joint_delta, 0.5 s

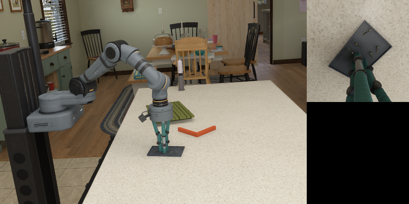R joints -1 30 47 83 -16 58 -118, 596 -210 16, -1 0 -100, 96 -29 -1, 13. Torso joints 648. Base. Camera 714 -1645 631, -10 96 -27, 99 8 -8

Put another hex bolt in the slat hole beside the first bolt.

R500500503500502496501487 B500500500
